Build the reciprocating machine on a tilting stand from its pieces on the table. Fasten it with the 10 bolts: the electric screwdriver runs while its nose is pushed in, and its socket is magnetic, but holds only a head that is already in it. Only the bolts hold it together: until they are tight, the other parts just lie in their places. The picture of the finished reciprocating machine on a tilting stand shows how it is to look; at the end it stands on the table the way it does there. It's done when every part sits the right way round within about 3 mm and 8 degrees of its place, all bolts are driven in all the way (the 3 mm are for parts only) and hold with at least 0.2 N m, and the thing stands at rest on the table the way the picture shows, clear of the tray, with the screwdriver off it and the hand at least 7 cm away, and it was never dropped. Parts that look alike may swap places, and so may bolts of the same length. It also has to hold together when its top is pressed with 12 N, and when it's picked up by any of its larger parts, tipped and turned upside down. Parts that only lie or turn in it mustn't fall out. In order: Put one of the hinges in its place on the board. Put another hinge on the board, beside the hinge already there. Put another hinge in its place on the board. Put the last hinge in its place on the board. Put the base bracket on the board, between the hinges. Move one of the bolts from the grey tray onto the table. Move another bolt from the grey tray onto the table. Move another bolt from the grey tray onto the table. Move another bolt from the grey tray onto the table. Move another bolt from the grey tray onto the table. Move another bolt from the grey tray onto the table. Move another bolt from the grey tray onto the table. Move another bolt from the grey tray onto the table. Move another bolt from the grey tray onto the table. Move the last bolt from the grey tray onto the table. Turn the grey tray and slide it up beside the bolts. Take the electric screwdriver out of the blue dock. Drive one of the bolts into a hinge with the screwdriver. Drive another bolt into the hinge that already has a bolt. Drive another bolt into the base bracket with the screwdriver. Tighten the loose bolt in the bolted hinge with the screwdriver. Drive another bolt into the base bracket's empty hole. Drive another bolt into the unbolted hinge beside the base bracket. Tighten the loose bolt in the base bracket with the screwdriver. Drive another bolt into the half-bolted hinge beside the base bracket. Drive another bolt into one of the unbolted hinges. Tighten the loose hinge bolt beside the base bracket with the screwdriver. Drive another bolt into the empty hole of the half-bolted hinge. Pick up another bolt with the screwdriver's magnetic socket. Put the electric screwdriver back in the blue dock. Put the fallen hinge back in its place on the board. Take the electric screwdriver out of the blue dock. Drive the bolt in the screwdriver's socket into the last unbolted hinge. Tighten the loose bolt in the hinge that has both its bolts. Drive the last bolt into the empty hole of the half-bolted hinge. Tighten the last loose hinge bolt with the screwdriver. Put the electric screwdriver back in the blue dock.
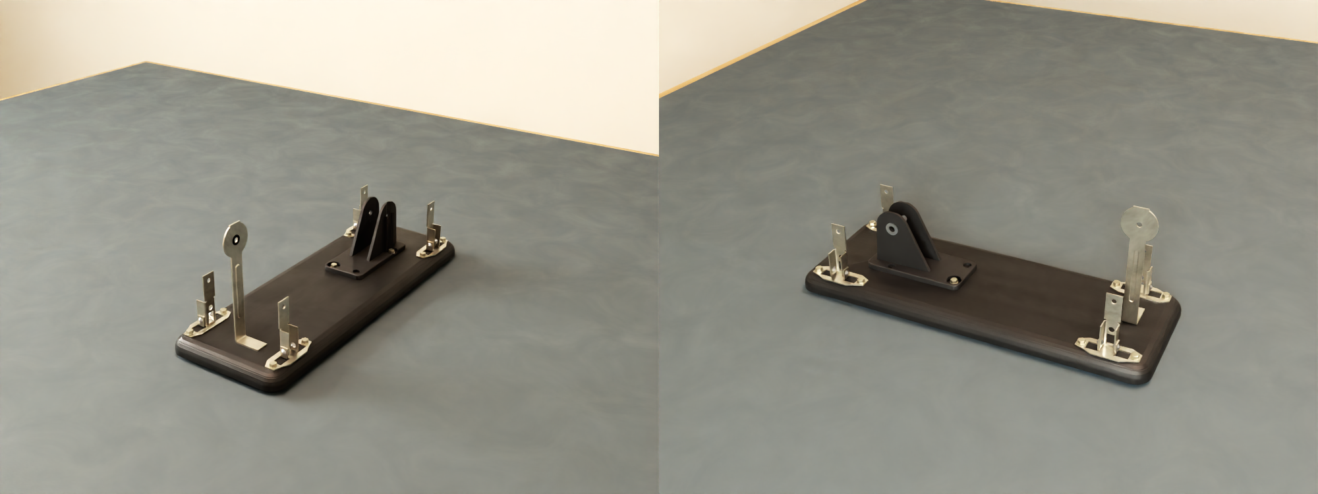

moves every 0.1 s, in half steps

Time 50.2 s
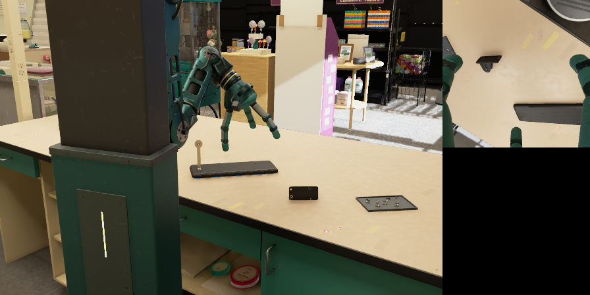C517 R519582560529595509422518560148t500416653i573542653m427542653e466566515

R488498509502496501500 B500500572
R490500509502496501500 B500500575
R491500507500496500500 B500500579
R492500506500496500500 B500500581
R492500504500496500500 B500500583
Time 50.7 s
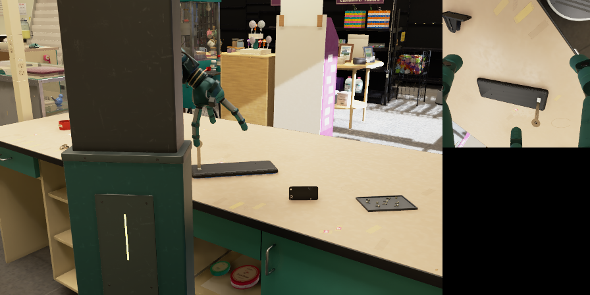C517 R494581576525595518407518533148t500416653i573542653m427542653e458566517

R493500502 B500500585
R495500502500498500500 B500500586
R495500502 B500500586
B500500586
B500500585
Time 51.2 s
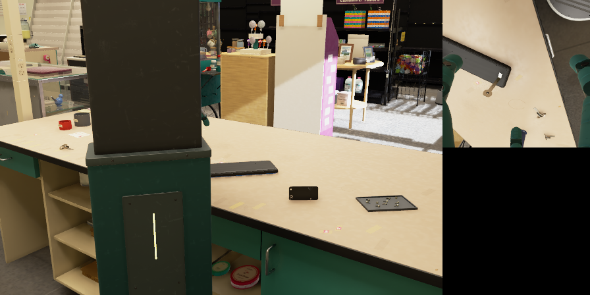C517 R468582583518595525402518504148t500416653i573542653m427542653e450566516

B500500584
R503500499 B500500582
R506500500 B500500580
R506500500500502500500 B500500577
R508500503 B500500574
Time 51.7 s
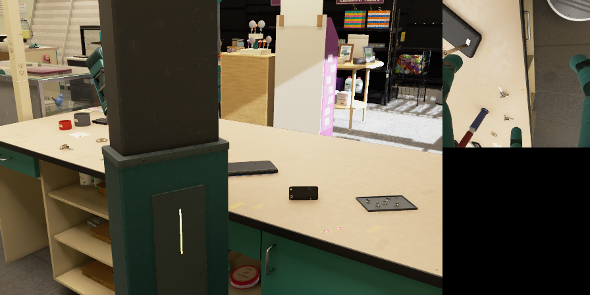C517 R438582582509595529406518472148t500416653i573542653m427542653e444566513

R509500503500504500500 B500500569
R510500501500504500500 B500500565
R512500502500504500500 B500500560
R513500505500504500500 B500500555
R515500505500504500500 B500500549
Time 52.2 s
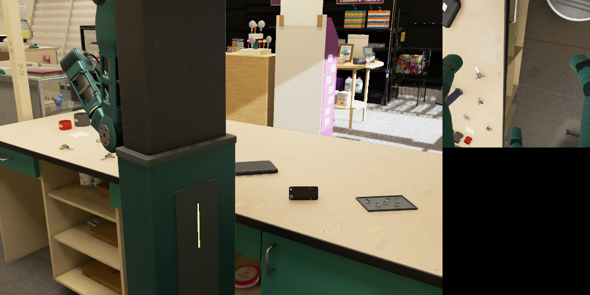C517 R420582576503595531413518454148t500416653i573542653m427542653e439566510

R514500507500504500500 B500500543
R514500507500506500500 B500500537
R516498508500506500500 B500500531
R516498508500506500500 B500500524
R516500508500506500500 B500500517
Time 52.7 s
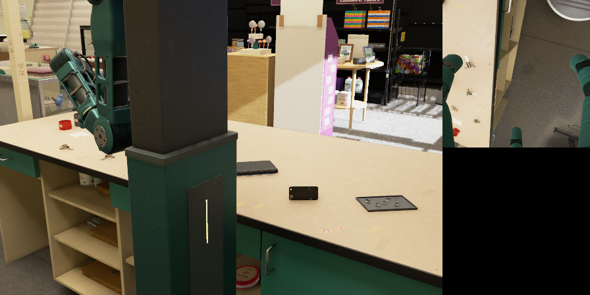C517 R413581573500595531417518447148t500416653i573542653m427542653e437566508

R518500509500506500500 B500500511
R518500509500506500500
R516500508500506500500 B504500501
R513500507 B512500499
R506502506501504498500 B520500499
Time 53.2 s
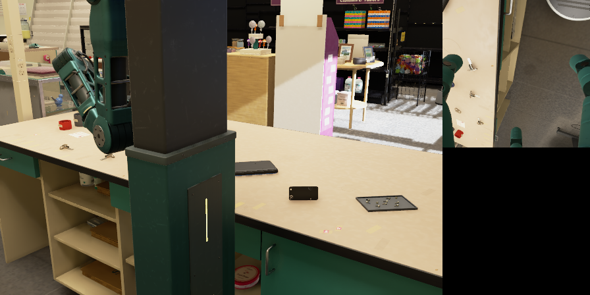C517 R415581575501595531416517449148t500416653i573542653m427542653e435566509

B528500499
R496502505 B535500499
B542500499
B548500500
B554500500
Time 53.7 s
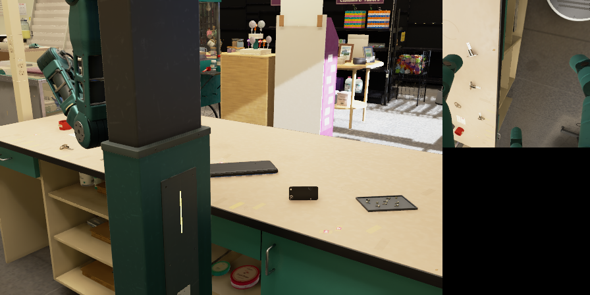C517 R399581587502595531415518450148t500416653i573542653m427542653e419566520

B559500500
B563500499
B567500499
B570500500
B572500500
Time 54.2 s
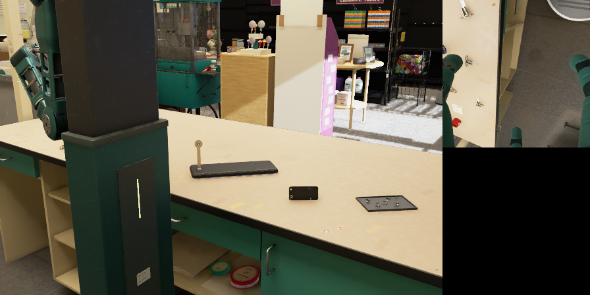C517 R371581608502595531415518450148t500416653i573542653m427542653e392566541

B572500500
B572500499
B572500499
B570500499
B567500500
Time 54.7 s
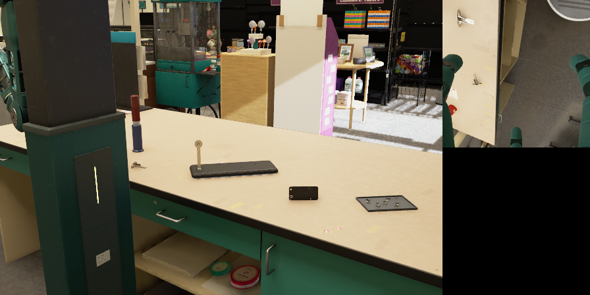C517 R340582631502595531415518451148t500416653i573542653m427542653e361566564

B564500500
B559500500
B554500500
B549500500
B543500499
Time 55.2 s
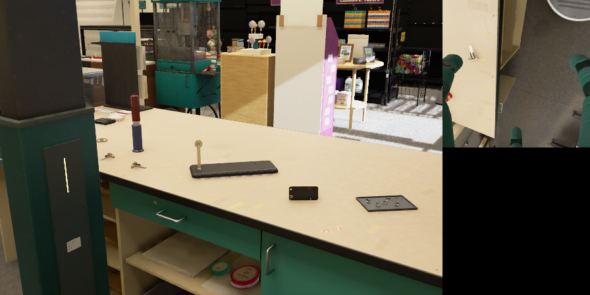C517 R315582649503595531415518451148t500416653i573542653m427542653e336566582

B536500499
B529500500
B521500500
B513500500
hold
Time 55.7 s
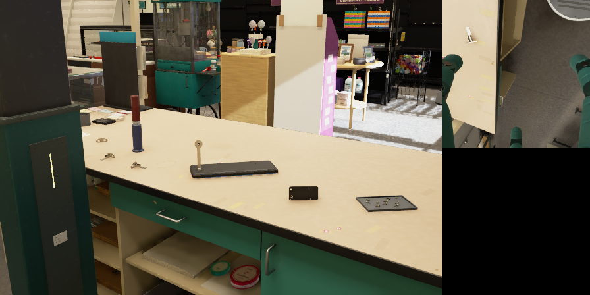C517 R304582658503595531415518451148t500416653i573542653m427542653e324566591

B501500497
R506498500 B499500491
R511500504500504500500 B499500483
R516500508500506500500 B500500476
R518500510500506500500 B500500469
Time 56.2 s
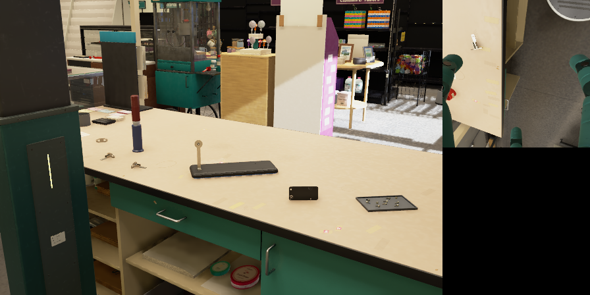C517 R310581660504595531412518457148t500416653i573542653m427542653e325566592

R518500509500506500500 B500500463
R519500507500506500500 B500500457
R518500504500506500500 B500500452
R516500503500506500500 B500500446
R516500503500506500500 B500500440
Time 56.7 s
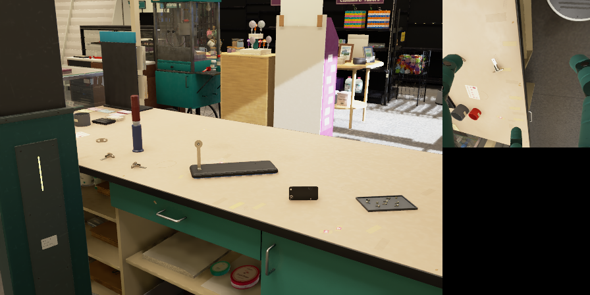C517 R330581666511595529404518477148t500416653i573542653m427542653e328566595

R516500502500506500500 B500500435
R515500501500504500500 B500500432
R515500499500504500500 B500500428
R513500498500504500500 B500500424
R511500500500504500500 B500500421
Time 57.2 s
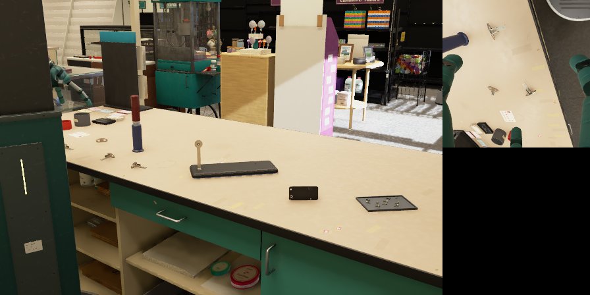C517 R357582666519595524402518506148t500416653i573542653m427542653e335566599

R511500500 B500500418
R509500499500502500500 B500500416
R508500496500502500500 B500500415
B500500414
R503498497501502498500 B500500413
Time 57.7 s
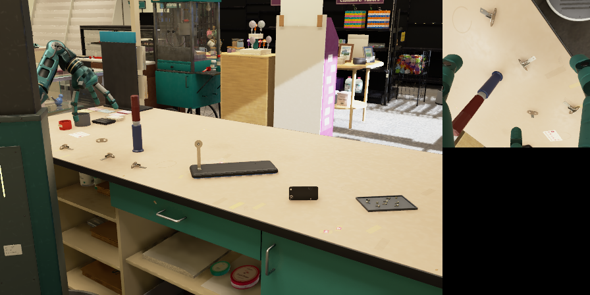C517 R384582658525595518408517535148t500416653i573542653m427542653e342566600

B500500414
R500500500 B500500415
B500500416
R497500501 B500500418
R497500503500498500500 B500500421
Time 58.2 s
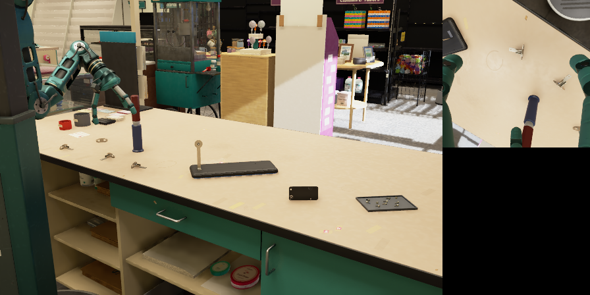C517 R410581639530595508426518565148t500416653i573542653m427542653e350566600

R496500505 B500500424
R494500506500498500500 B500500427
R493500508500496500500 B500500431
R492500510 B500500436
R492500510500496500500 B500500442
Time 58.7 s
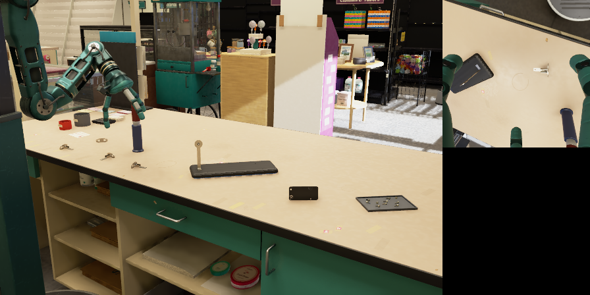C517 R423582621531595500444518581148t500416653i573542653m427542653e356566597

R493500513500496500500 B500500446
R493500514500496500500 B500500452
R493500514500496500500 B500500458
R493500514500494500500 B500500464
R492500516500494500500 B500500470
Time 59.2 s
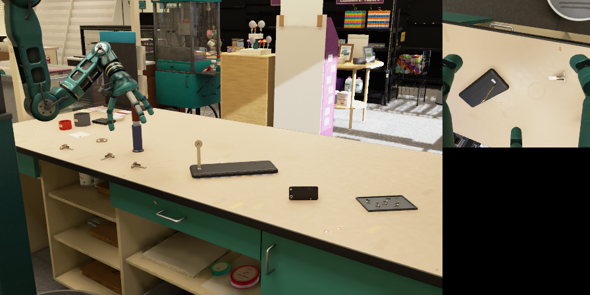C517 R429582611531595496455518587148t500416653i573542653m427542653e360566595

R492500516500494500500 B500500477
R492500516500494500500 B500500484
R491498518500494500500 B500500491
R493498519502494501500 B503500497
R494500517502494501500 B513500500
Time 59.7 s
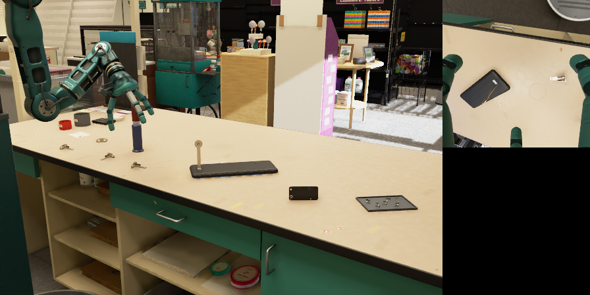C517 R429581610531595496455518587148t500416653i573542653m427542653e361566594

R495502513500494500500 B524500501
R502502513 B528500501
B520500500
hold
hold
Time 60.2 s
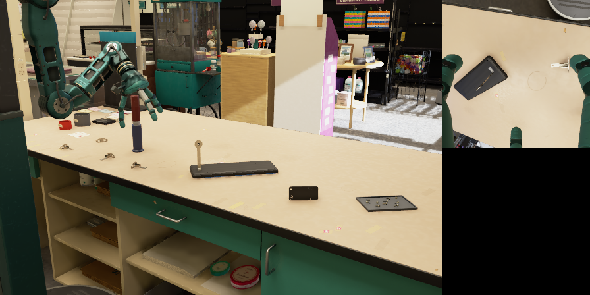C517 R436582623530595497452518586148t500416653i573542653m427542653e367566602

hold
hold
hold
R506504508
hold
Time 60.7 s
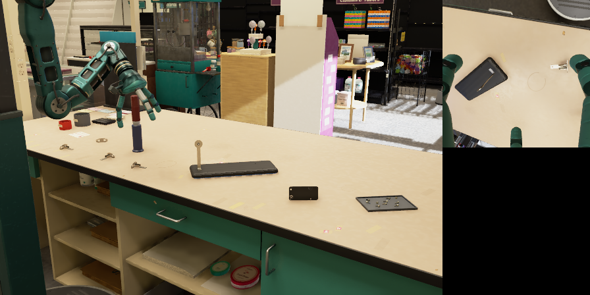C517 R434582621531595497452518586148t500416653i573542653m427542653e366566602

hold
hold
hold
hold
hold
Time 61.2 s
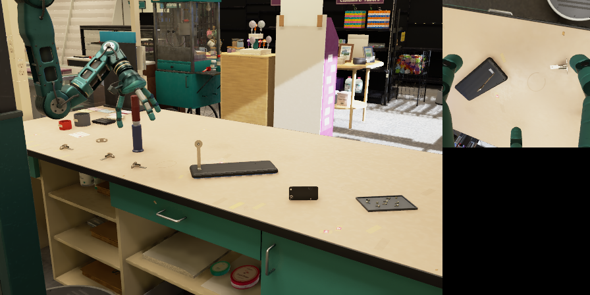C517 R434581621531595497452518586148t500416653i573542653m427542653e366566602

hold
hold
hold
hold
hold
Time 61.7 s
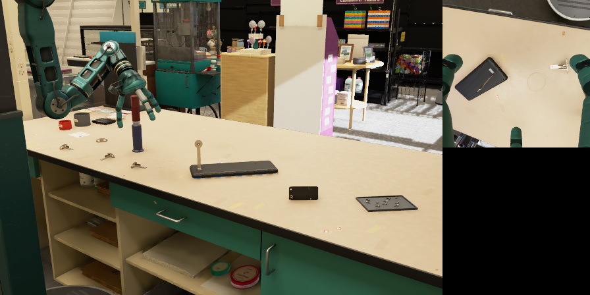C517 R434581621531595497452518586148t500416653i573542653m427542653e366566602

hold
hold
hold
hold
hold
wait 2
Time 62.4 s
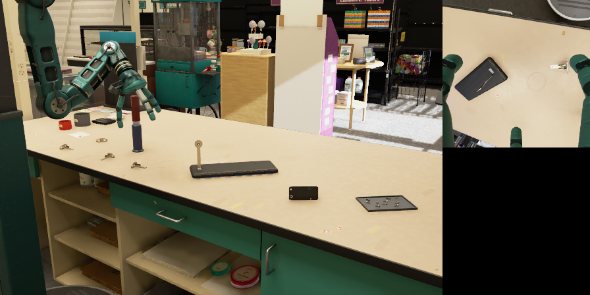C517 R434581621531595497452518586148t500416653i573542653m427542653e366566602

hold
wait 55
R494502506500496500500t500505500i496498500m504498500
R479506518497488501500t500511500i491495500m509495500
R461510531497480501500t500512500i490494500m510494500
R446512545497470503500t500509500i491495500m509495500
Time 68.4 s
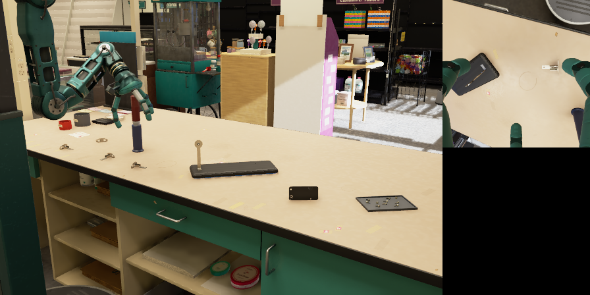C517 R428583626530595499443519580129t500427653i563537653m437536653e364566600

R445514548497468503500t500506500i497498500m503498500
R454512541497472501500t500505500i497498500m503498500
R463510532497478501500t500504500i497498500m503498500
R467508528499480502500t500499500
R468508529499480502500t500501500i497498500m503498500
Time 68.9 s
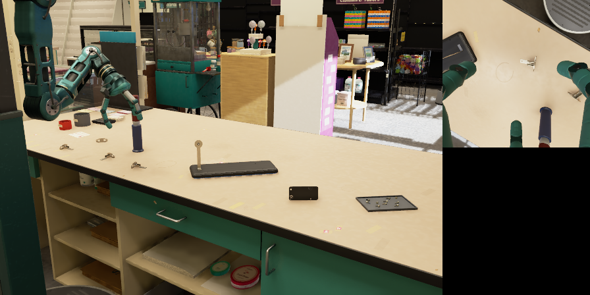C517 R417586635529596503426521564118t500433653i558534653m442534653e360566594

R466508530499480502500t500500501i497498500m503498500
R466508530499480502500t500509501i487492501m513492501
R466508530499480502500t500518500i477487499m523487499
R460510535497476501500t500499499i503501500m497501500
R446514545497470503500i510506499m490506499
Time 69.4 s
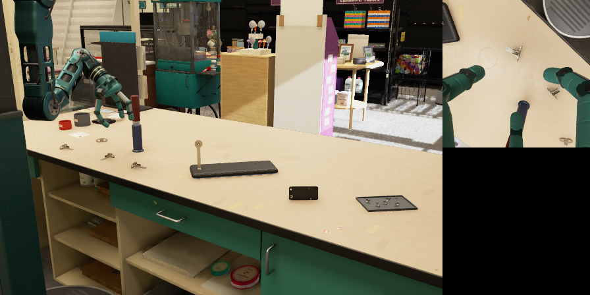C517 R407588644528596507414521547095t500441653i547527654m453527654e361566592

R436518554496464505500
R435518558496462505500
R434516559495464507500
R432516559495466509500
R435516558493466508500
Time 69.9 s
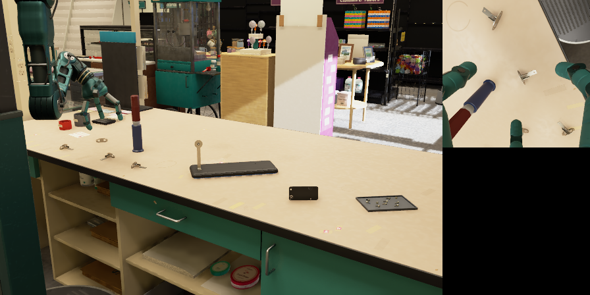C517 R388593660520597510403518516115t500434653i557533652m443533652e362566596

R435516558490468509500
R434516559490470509500
R432518561493468508500
R432518559493466508500
R434516559494464506500
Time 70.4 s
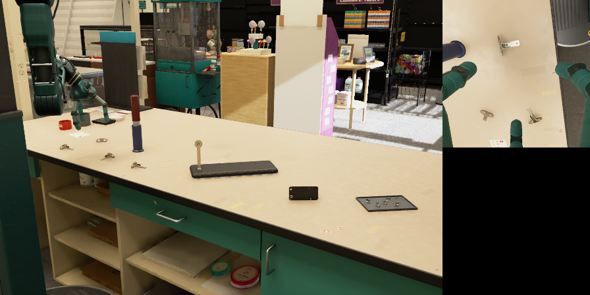C517 R372597674512599506402513488115t500434653i557533652m443533652e360566608

R434516559495464507500
R432516559495464507500
R432516559495464507500
R432516559496464505500
R434516559496464505500
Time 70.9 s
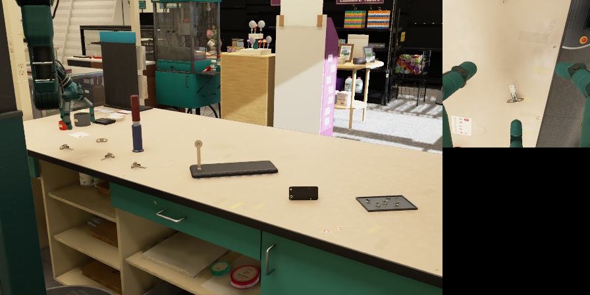C517 R354602690506600504411507455115t500434653i557533652m443533652e355563620

R434516559495464507500
R436514556497466508500
R441514553498468506500
R451518542498474506500
R469524527499484504500
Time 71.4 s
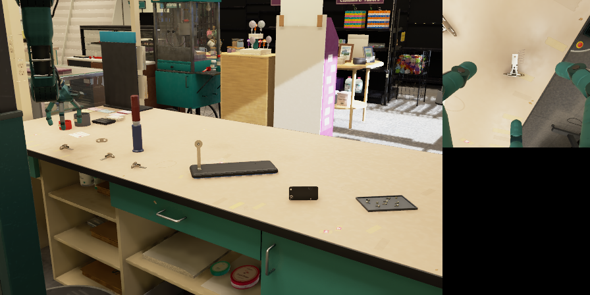C517 R336607705500600500429500429115t500434653i557533652m443533652e349559631

R487522512499492502500
R497512503
hold
hold
hold
hold
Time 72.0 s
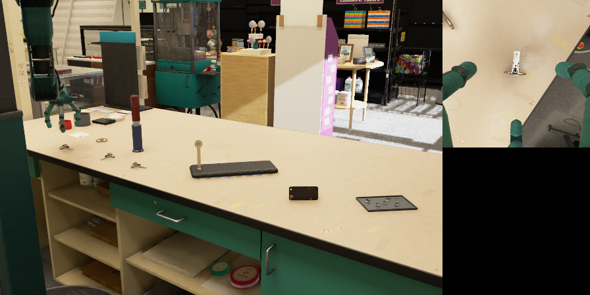C517 R335609705500600500431500428115t500434653i557533652m443533652e348558632

hold
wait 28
Rt500503500i498499500m502499500
R497504501t500509500i493496500m507496500
R495508502500502500500t500513500i489494500m511494500
R495510502500504500500i489494500m511494500
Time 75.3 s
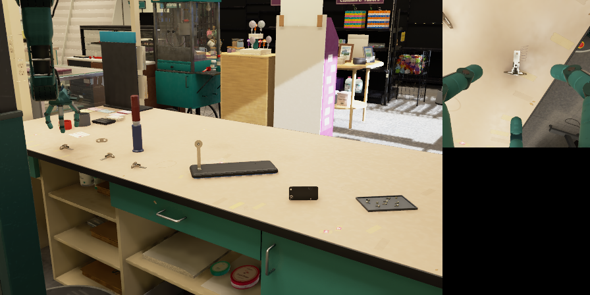C517 R335610706500600500430500429096t500444653i549528652m451528652e348558633

R495510502500504500500i489494500m511494500
R493510502500504500500t500503500i489494500m511494500
R492510504t500504500i490494500m510494500
R492510504500504500500t500506500i490494500m510494500
R493510502t500511500i490494500m510494500
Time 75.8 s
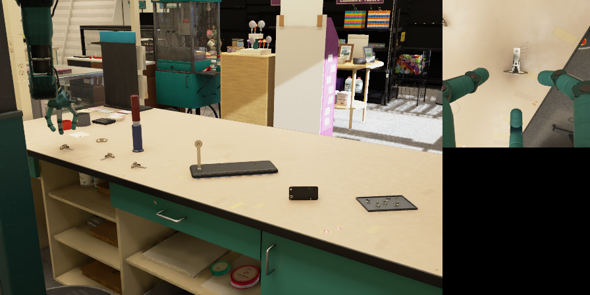C517 R333613706500600500427499431068t500452653i534520652m466520652e347557634

R493512502502504501500t500512500i490494500m510494500
R495512502t500512500i490494500m510494500
R494510500500504500500t500513500i490494500m510494500
R494510500t500513500i496497500m504497500
R493510502500504500500t500513500i495497500m505497500
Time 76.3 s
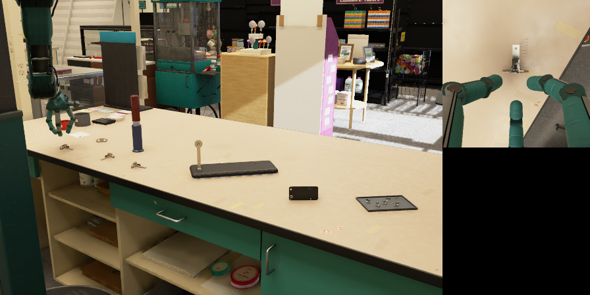C517 R331616707499600500426500433037t500470653i522513653m478513653e346557635

R493510502t500505498i493496497m507496497
R495506502500502500500t500511494i481489491m519489491
Rt500518491i475485485m525485485
R500500500t500515494i482489490m518489490
Rt500506498i493496496m507496496
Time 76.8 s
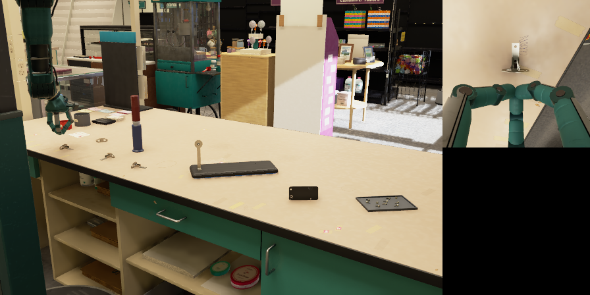C517 R330617707500600500425500434000t500490646i506503646m494503646e345556636

Rt500488507i513508507m487508507
hold
hold
hold
hold
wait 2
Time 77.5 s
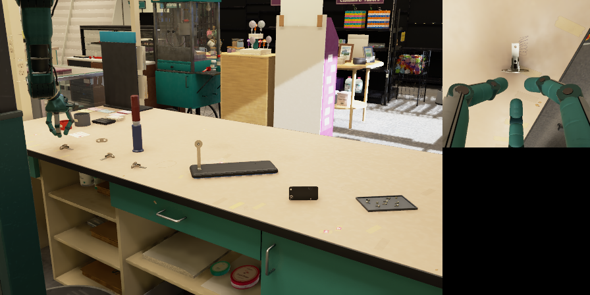C517 R330617707500600500425500434027t500478653i519511652m481511652e345556636

hold
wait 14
R500508500
R500522500500502500500
R501534503500504500500
R501538503
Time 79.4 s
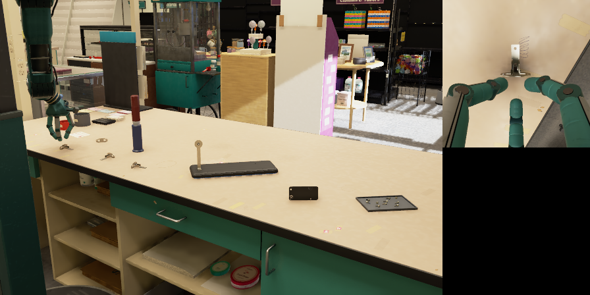C517 R330623707500600500423500436027t500478653i519511652m481511652e345555637

R502532501500502500500
R500524500
R500514500
R500506500
R497502501
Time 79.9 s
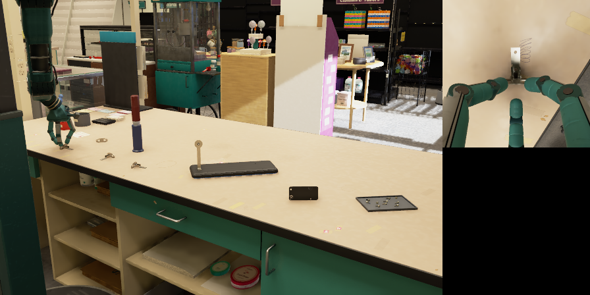C517 R331627707500600500423500436027t500478653i519511652m481511652e344555638

R495500502
R490500503
R490500503
R490502503
R492502504
